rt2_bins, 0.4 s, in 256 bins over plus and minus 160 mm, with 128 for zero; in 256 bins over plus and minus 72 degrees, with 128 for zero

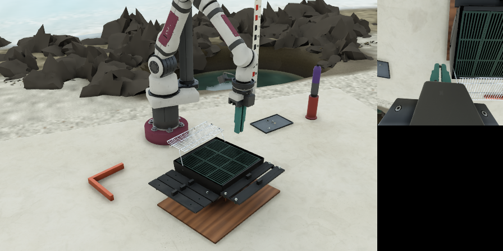R 288 177 141, -5 -3 -100, 40 -91 1, 5. Camera 1349 -300 773, -85 24 -47, 29 96 -3

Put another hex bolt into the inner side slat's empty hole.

0 161 83 155 130 128 173 241
